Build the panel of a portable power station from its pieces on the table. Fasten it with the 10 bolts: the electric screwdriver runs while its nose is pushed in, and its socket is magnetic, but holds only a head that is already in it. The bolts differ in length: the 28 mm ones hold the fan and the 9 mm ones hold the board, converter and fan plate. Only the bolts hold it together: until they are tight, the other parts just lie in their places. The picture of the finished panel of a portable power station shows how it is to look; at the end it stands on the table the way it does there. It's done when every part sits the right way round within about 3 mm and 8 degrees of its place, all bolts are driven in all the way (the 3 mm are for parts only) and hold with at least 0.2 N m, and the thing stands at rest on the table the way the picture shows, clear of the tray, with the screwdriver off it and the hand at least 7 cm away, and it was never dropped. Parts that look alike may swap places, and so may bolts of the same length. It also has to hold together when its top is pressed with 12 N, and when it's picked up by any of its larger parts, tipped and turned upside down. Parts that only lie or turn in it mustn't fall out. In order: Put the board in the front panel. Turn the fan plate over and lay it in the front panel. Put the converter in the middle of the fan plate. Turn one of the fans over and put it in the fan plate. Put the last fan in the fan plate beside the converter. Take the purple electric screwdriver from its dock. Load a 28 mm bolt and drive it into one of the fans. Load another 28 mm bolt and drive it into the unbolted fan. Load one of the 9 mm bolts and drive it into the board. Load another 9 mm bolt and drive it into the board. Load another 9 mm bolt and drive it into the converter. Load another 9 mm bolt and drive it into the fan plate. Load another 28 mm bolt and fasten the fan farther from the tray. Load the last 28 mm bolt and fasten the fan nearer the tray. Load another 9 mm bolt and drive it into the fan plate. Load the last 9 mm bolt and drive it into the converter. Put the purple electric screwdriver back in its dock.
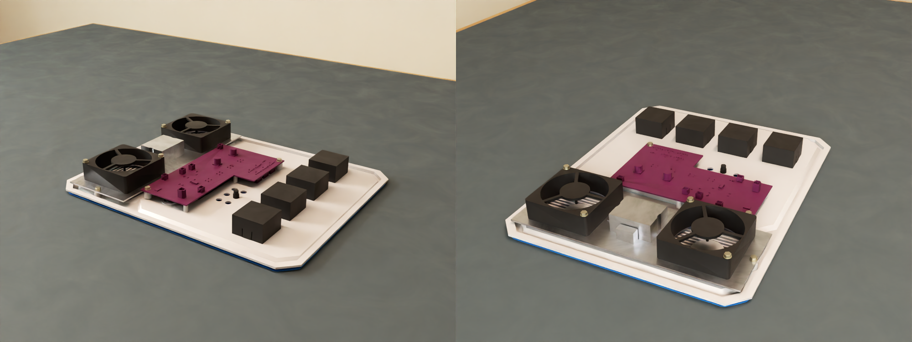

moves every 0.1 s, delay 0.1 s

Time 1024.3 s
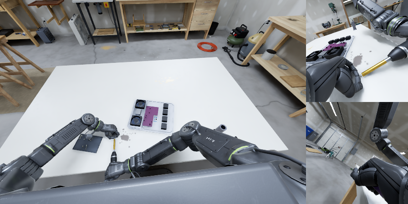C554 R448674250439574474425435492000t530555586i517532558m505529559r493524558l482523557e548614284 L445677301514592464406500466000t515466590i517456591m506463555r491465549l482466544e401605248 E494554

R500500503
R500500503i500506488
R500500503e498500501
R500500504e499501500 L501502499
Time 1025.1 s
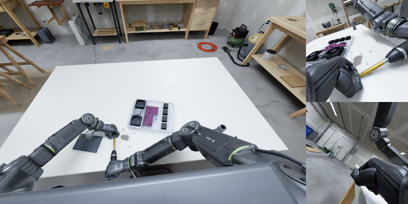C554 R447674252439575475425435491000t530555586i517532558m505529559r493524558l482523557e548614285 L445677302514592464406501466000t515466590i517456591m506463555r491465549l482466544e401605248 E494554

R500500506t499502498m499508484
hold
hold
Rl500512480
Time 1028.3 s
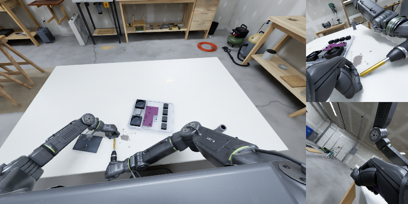C554 R448673250439575474424435492000t530555586i517532558m505529559r493524558l483523557e549614284 L445677301514592464406501466000t515467588i517454590m506463555r491465549l482466544e401605247 E494554

R502495495
Ri500505488 L501499499t499503501
Rl498511481 Lt499502501i499499501
hold
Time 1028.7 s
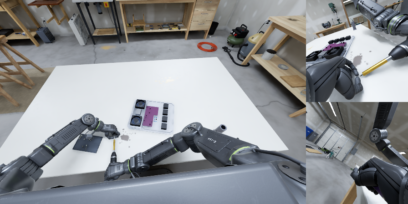C554 R448672249439574473424435492000t530555585i517532558m505529559r493524558l483523557e551615283 L445677301514592464406501466000t515469589i517452591m506463555r491465549l482466544e401605247 E494554

hold
Lt500501501
hold
hold
Rl499511481 Lt500500501
Li501500500
hold
Li501501500
Rt499502499 Li500501500
Lt499500500
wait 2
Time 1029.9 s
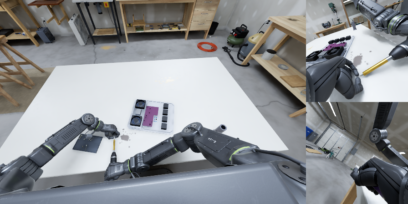C554 R448672249439574473424435492000t530555585i517532557m505529559r493524558l482523557e551615283 L445677301514592464406500466000t514469590i516452591m506463555r491465549l482466544e401605247 E494554

hold
hold
Rt498502499
hold
hold
Lt499499500
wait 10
Rl499512480
Ri499506488
Lt500500499
hold
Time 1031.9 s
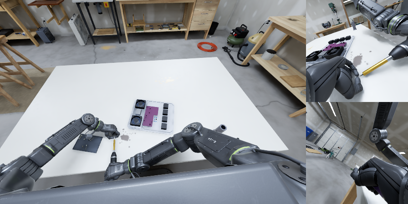C554 R448672249439574473424435492000t530555585i517532558m505529559r493524558l483523557e551615283 L445677301514592464406500466000t514469589i516452591m506463555r491465549l482466544e401605247 E494554

hold
hold
Lt500500501
hold
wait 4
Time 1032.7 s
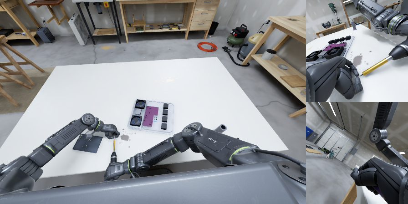C554 R448672249439574473424435493000t530555585i517532558m505529559r493524558l483523557e551615283 L445677301514592464406501466000t514468589i516453591m506463555r491465549l482466544e401605247 E494554

Lt500499500i499499499
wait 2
Rt499502498
Rl499511481 Li501500501
hold
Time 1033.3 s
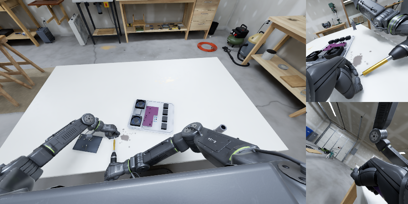C554 R448672249439574473424435493000t530555585i517532558m505529559r493524558l483523557e551615283 L445677301514592464406500466000t514468589i516452590m506463555r491465549l482466544e401605247 E494554

Rt499502499 Lt500500501
Li500501500
hold
Ri500506488
Lt500501500
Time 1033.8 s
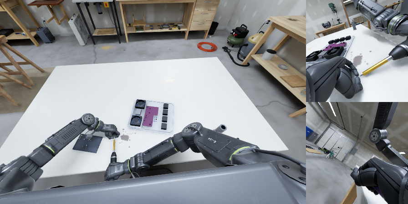C554 R448672249439574473424435493000t530555585i517532558m505529559r493524558l483523557e551615283 L445677301514592464406501466000t514467589i516452591m506463555r491465549l482466544e401605247 E494554

hold
Rt499502500
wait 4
Rt499502498l498511481
Lt500501501
hold
hold
hold
Rl499511481
hold
Rt498502499
hold
Lt500502501
hold
hold
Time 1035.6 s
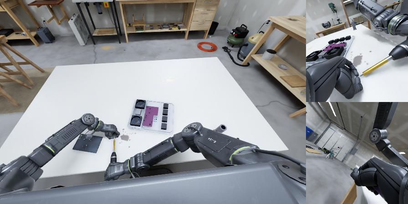C554 R448672249439574473424435493000t530555585i517532557m505529559r493524558l482523557e551615283 L445677301514592464406500466000t514468589i516453591m506463555r491465549l482466544e401605247 E494554

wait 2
R501499498 Li500499500
R503494492 L501497499
R505488485500500500500 L501493499t500503500
R510476483497503502500 L501489500i500499500
